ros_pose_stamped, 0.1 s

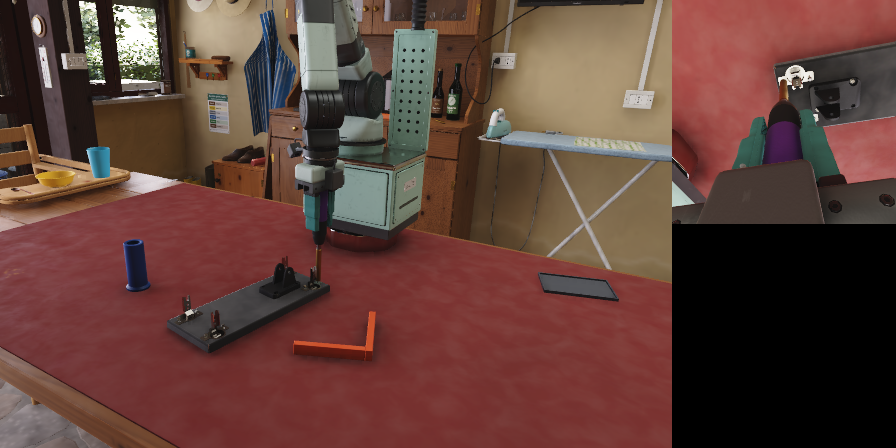R 325 69 916, -2 -2 -100, 99 -16 -1, 30. Camera 1125 572 1240, -82 -47 -33, -51 86 2
pose: {position: {x: 0.3250, y: 0.0694, z: 0.9159}, orientation: {x: 0.761, y: 0.648, z: -0.013, w: 0.002}}
gripper: {position: 0.0298}

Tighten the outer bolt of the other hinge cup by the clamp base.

pose: {position: {x: 0.3232, y: 0.0674, z: 0.9159}, orientation: {x: 0.761, y: 0.649, z: -0.002, w: 0.000}}
gripper: {position: 0.0004}
